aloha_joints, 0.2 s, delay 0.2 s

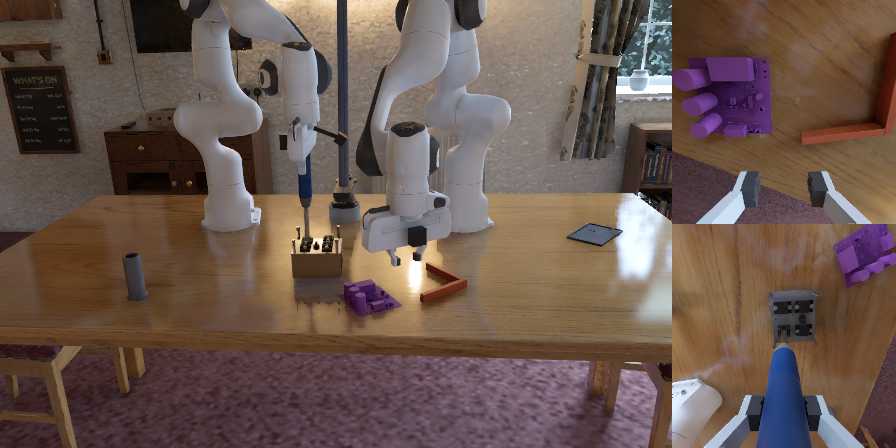R joints 19 -15 25 145 8 49 -52, 374 -57 263, 0 0 -100, 100 0 0, 32. L joints 37 20 -18 132 12 30 40, 560 190 106, 0 0 -100, -50 87 0, 40. Camera 1678 177 585, -93 -12 -34, -11 99 -4
[0.650, 0.345, -0.307, 2.297, 0.207, 0.521, 0.705, 0.50, 0.327, -0.265, 0.440, 2.527, 0.145, 0.860, -0.914, 0.40]

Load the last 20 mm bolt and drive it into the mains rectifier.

[0.650, 0.346, -0.307, 2.297, 0.207, 0.521, 0.705, 0.50, 0.327, -0.259, 0.442, 2.536, 0.145, 0.843, -0.912, 0.00]
